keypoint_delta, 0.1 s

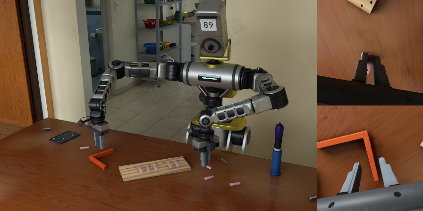R -303 765 1625, 1 100 0, -64 1 77, 36. L 188 763 1416, 1 100 0, 84 -1 54, 12. Base. Camera 829, -1 33 94, 100 2 0

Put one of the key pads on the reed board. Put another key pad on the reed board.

R466502535491500494509500507 L457501528496500497501500505 B500500500
